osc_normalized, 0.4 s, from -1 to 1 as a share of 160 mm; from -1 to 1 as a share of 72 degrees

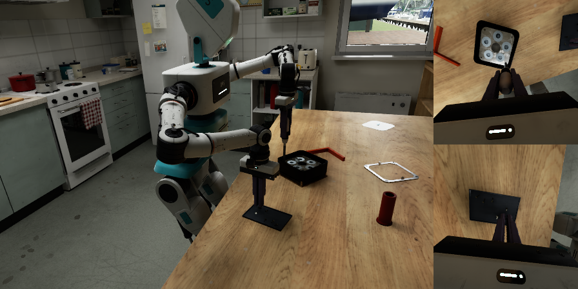R 377 -285 39, 0 0 -100, -97 24 0, 6. L 415 22 193, 0 -1 -100, -26 -97 1, 29. Base. Camera 588 -1168 650, -35 85 -39, 93 36 -5

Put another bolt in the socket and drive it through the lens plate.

[0.000, 0.000, 0.000, 0.000, 0.000, 0.000, 0.87, 0.000, 0.000, 0.000, 0.000, 0.000, 0.000, 1.00, 0.000, 0.000, 0.000]
